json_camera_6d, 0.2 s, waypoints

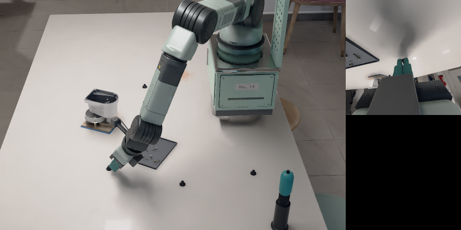R -177 155 1634, -46 51 73, -56 48 -68, 6. Camera 1091, -1 -82 -57
{"arm": {"position": [-0.177, 0.155, 1.634], "rotation": [0.695, 0.717, -0.063, -0.556, 0.480, -0.678], "gripper": 0.006}}

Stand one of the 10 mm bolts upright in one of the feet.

{"arm": {"position": [-0.178, 0.155, 1.634], "rotation": [0.695, 0.717, -0.063, -0.557, 0.480, -0.678], "gripper": 0.000}}
